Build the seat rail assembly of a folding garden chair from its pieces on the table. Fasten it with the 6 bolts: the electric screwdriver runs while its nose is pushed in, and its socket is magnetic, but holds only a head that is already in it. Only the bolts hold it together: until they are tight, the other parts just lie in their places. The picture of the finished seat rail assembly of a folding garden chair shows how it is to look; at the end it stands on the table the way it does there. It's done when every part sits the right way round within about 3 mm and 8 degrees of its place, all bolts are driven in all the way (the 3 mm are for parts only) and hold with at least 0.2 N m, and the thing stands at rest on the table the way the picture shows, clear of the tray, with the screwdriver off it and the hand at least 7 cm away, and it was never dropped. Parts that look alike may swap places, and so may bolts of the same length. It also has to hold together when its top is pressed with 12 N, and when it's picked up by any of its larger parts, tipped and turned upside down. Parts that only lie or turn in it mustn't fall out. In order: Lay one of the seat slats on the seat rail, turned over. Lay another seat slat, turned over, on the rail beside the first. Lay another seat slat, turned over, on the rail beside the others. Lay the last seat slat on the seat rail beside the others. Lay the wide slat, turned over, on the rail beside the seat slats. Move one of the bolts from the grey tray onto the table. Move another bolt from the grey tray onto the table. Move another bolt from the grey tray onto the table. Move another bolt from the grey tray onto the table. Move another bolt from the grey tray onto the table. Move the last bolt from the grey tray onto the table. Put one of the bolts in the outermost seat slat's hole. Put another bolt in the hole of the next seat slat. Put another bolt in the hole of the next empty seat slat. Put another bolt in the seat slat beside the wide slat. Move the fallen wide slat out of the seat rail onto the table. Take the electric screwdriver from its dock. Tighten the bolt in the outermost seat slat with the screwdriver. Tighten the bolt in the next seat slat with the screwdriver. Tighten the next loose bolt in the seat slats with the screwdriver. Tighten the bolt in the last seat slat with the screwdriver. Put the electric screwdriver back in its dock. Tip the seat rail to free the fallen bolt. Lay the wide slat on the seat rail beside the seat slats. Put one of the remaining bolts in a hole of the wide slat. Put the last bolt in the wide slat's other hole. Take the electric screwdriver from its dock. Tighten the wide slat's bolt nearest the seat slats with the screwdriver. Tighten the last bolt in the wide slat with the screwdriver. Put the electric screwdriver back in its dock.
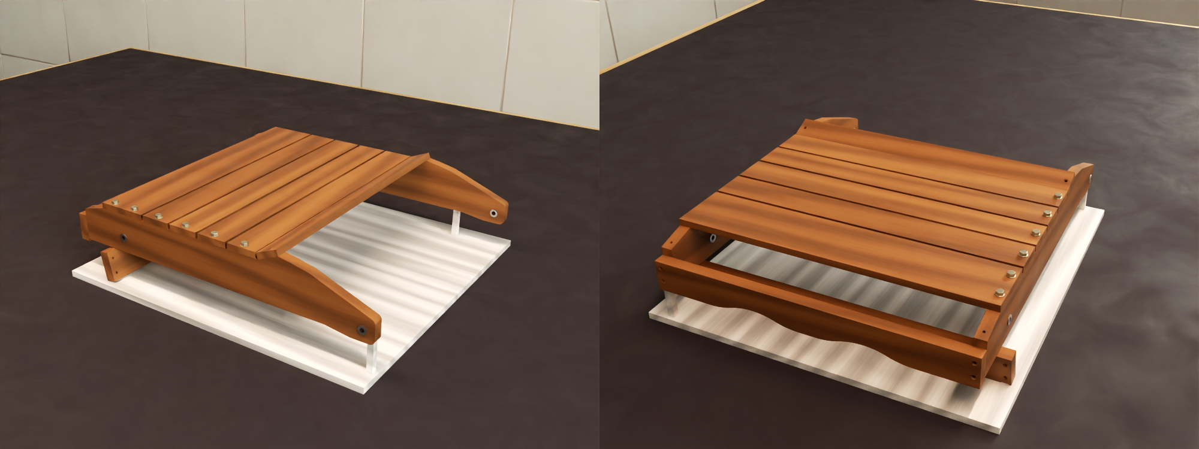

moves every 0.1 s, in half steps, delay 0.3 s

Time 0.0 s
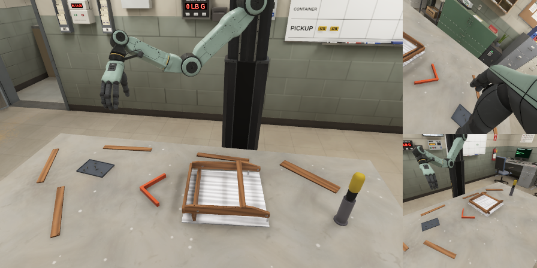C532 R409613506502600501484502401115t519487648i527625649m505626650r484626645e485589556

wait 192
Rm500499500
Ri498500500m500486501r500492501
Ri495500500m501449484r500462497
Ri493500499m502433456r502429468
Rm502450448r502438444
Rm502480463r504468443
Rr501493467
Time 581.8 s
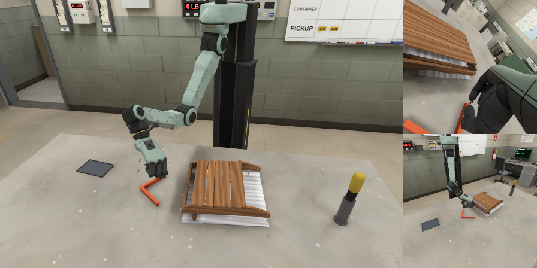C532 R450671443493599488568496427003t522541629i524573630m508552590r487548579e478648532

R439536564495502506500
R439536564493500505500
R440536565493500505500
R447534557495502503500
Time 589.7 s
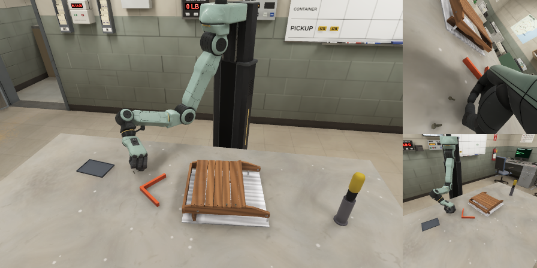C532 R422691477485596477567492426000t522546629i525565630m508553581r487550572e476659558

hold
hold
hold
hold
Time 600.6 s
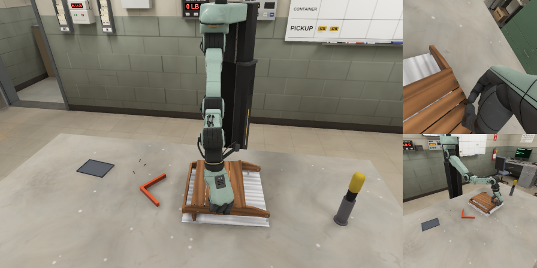C532 R513672406484594530532534412000t522543629i525567630m509552585r487549576e513623499

hold
hold
hold
hold
hold
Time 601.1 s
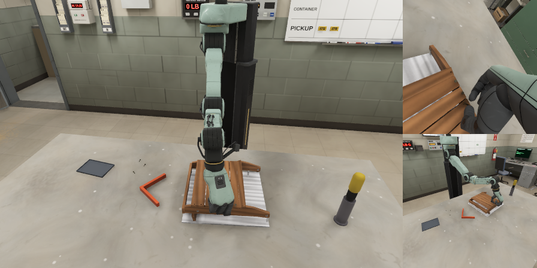C532 R513672406484594530532534412003t522540629i524572630m508552589r487548580e513623499

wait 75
R500498500
R500492500
R498484499
R490480497
R479480494
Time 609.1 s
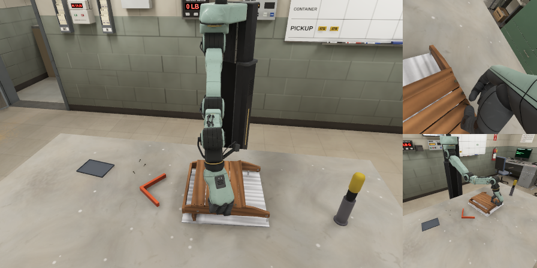C532 R513672406484594530532534412003t522540629i524572630m508552590r487548580e513623499

R478486493502500501500
R484492495
R491498498
hold
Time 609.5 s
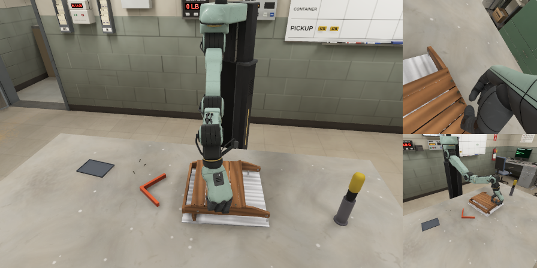C532 R511668405484594530532533412003t522540629i524572630m508552590r487548580e512621498

hold
hold
hold
hold
hold
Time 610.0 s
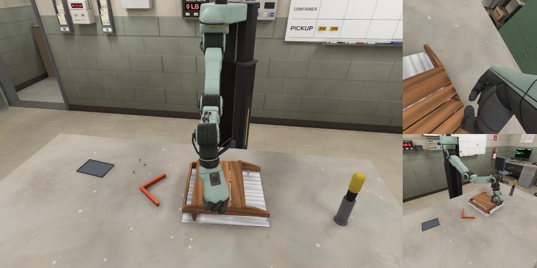C532 R508667404484594530532534412003t522540629i524572630m508552590r487548580e511619497

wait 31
R500500500494502501500
R500500503489504504500
R504502508482510506500
R507500511474514507500
R507504513470516509500
R509504515466518511500
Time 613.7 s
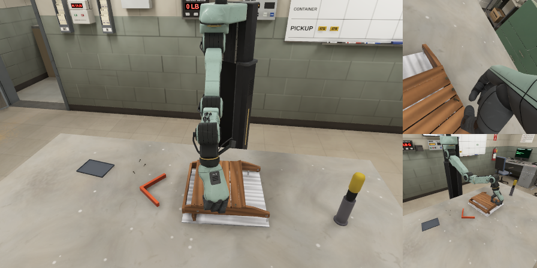C532 R508667404483595527530531410003t522540629i524572630m508552590r487548580e512623499

R509504515467516509500
R508504512473514509500
R507504508479510507500
R503504505486506504500
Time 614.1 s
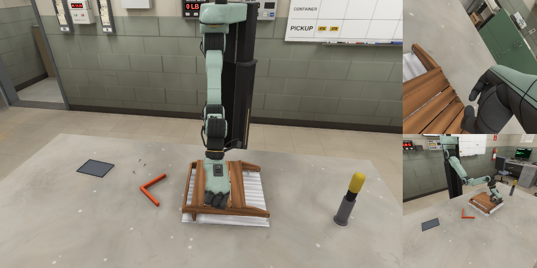C532 R509668406480597510519514403003t522540629i524572630m508552590r487548580e516640512

R503502502493504502500
R500500500
hold
hold
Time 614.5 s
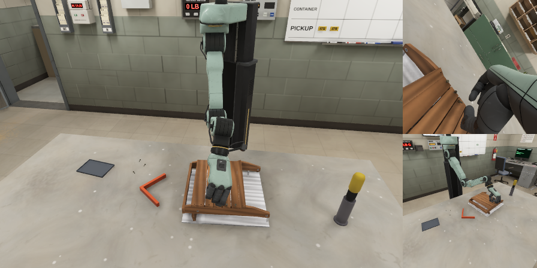C532 R511668407475596493510495401003t522540629i524572630m508552590r487548580e518649521

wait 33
R502500501
R507504501
R514510501499502502500
R517516501
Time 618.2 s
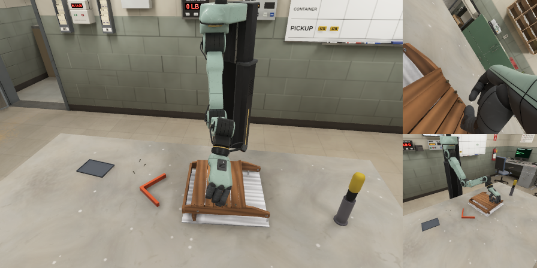C532 R511669407474596491509493401003t522540629i524572630m508552590r487548580e519649521

R514520501
R509516502
R504512501
R500506500
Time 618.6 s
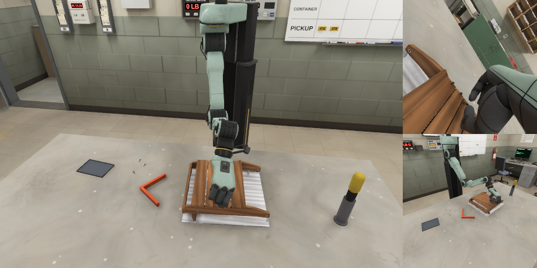C532 R514671408473596491508493401003t522540629i524572630m508552590r487548580e520650522

hold
hold
hold
hold
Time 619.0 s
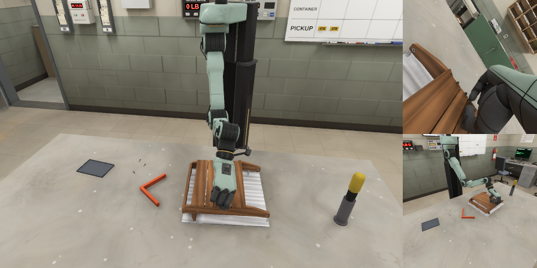C532 R515673408473596491508493401003t522540629i524572630m508552590r487548580e521650523

Rt500503500i500498500
Rt500505500i500496500
hold
Rt500503500i500496500
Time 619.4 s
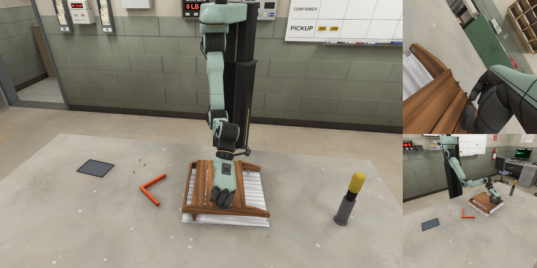C532 R515673408473596491508493401003t522540628i524572630m508552590r487548580e521650523

Rt500503500i500496500
Rt500503500i500496500
Rt500503500i500496500
Rt500500499i500499499m500501499r500500499
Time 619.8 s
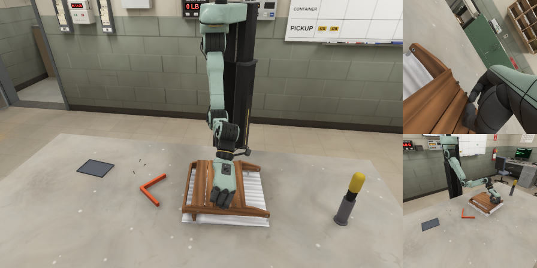C532 R514674408473596491508493401000t522545628i525568630m508552590r487548580e521650523

R500502500t500501498i500499499m500500497r500500497
Rt501503498i501497499m500500496r500500496
Rm500500496r500500496
Ri500498500m500500496r500500497
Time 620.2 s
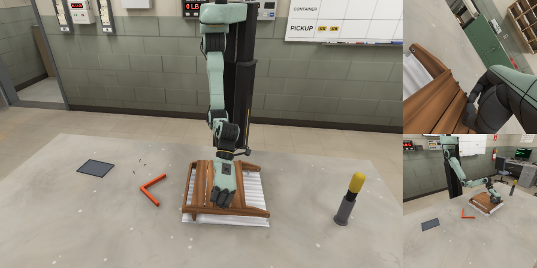C532 R515673408473596491508493401000t522546629i525565630m508552589r487548579e521650523

Rm500500497r500501497
Ri500498499m500500497
Rr500501498
hold
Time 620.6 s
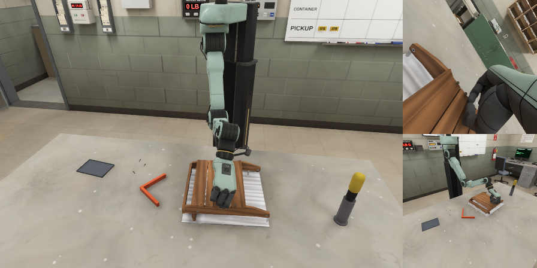C532 R515673408473596491508493401000t522546629i525565630m508552584r487549575e521650523

R500500500
R500496500
R500492500
R500490500
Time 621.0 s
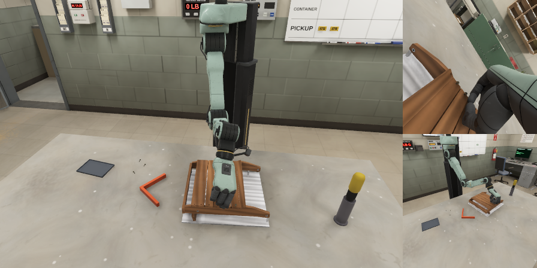C532 R515674408473596491508493401000t522546629i525565630m508552581r487550572e521650523

R500490500
R498490499t500502499
R500490500
R500492500
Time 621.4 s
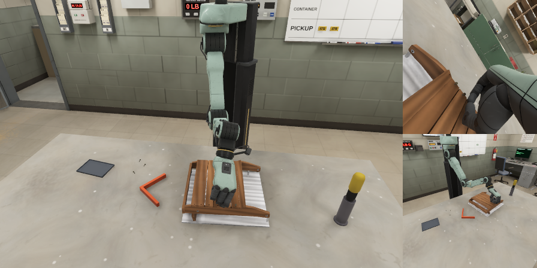C532 R515672408473596491508493401000t523547628i525564630m508552581r487550572e521650523

hold
R500498500
hold
hold
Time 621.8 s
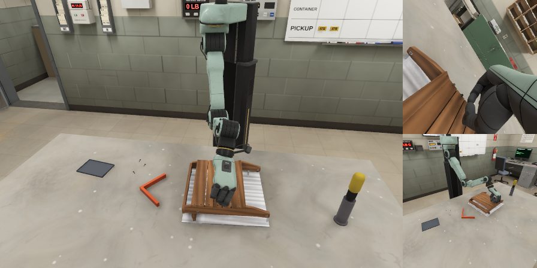C532 R515670408473596491508493401000t522547628i525564630m508552581r487550572e521650522

hold
hold
R498500499504498498500i500499500
R497498498510496497500m500500501r500500501
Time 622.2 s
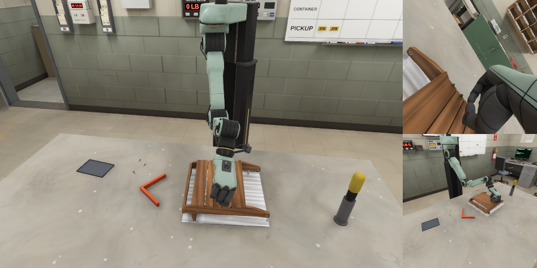C532 R515670408473596491508493401000t522547628i525564630m508552581r487550572e521650522

R493496492519492495500
R490496490529486492500
R487492487534480489500m500500501r500500501
R487492487536480487500
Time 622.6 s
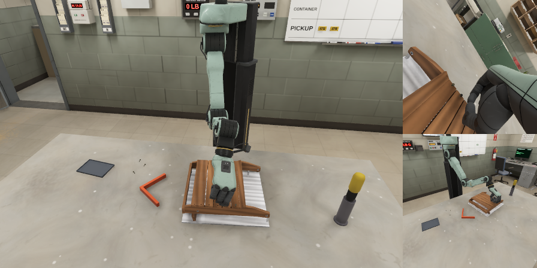C532 R514670407474596494509496400000t522547628i525564630m508552581r487550572e520648520

R489490488532482489500t500501500m500500502r500499501
R492492491527486491500r500499501
R494494495521490493500
R495496496511494496500r500500501
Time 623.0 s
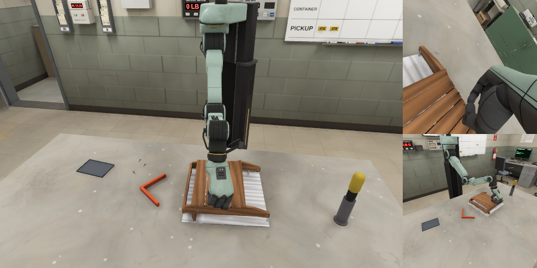C532 R512669405481596518525523406000t522547628i525564630m508552583r487550574e515634507

R498498499505496497500
R500498500
hold
hold
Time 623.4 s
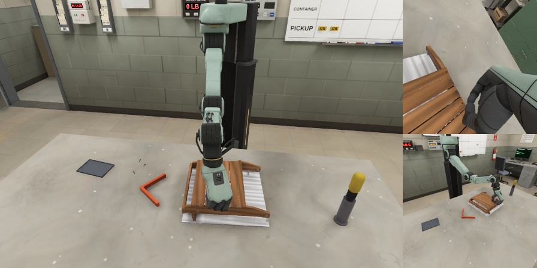C532 R511668405483594530532534412000t522547629i525564630m508552584r487549575e512621498

hold
hold
hold
hold
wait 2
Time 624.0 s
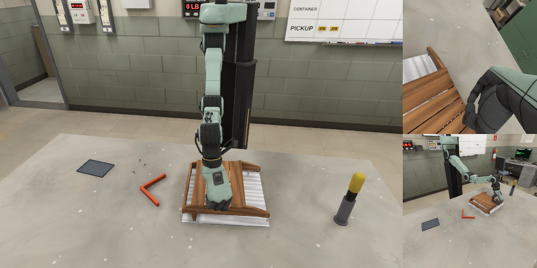C532 R511667405484594530533534412000t522547629i525564630m508552584r487549575e512620498

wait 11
Rt499501499
hold
hold
hold
hold
hold
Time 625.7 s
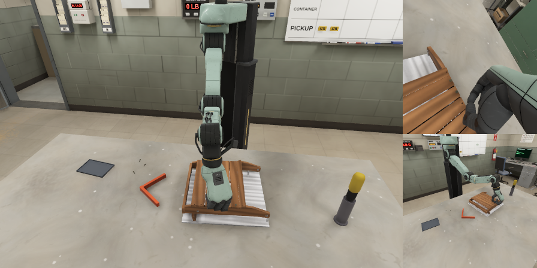C532 R511667405484594530533534412000t522547628i525564630m508552584r487549575e512620498

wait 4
Rt501501500
hold
hold
hold
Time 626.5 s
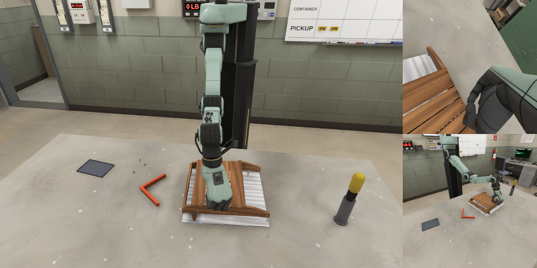C532 R511667405484594530533534412000t521547628i525564630m508552584r487549575e512620498

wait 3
R505504504
R509508505
R510510503
R507510503
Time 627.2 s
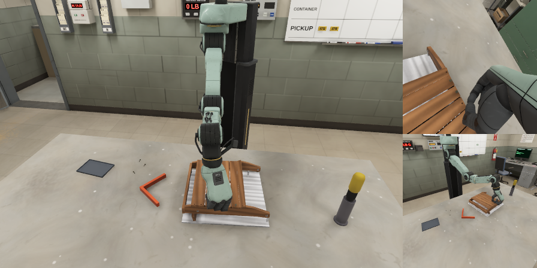C532 R511668405484594530533534412000t522547629i525564630m508552584r487549575e512620498

R503510502
R502508501
hold
hold
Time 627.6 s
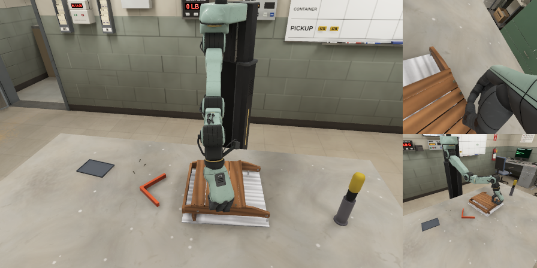C532 R513670406484594530533534412000t522547629i525564630m508552584r487549575e513622499

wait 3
R500502500
R500506500
R500506500
hold
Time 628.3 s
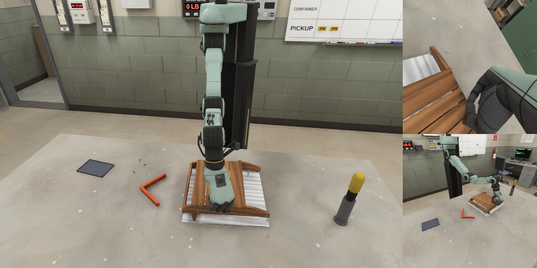C532 R513671406484594530533534412000t522547629i525564630m508552584r487549575e513622499

hold
hold
hold
hold
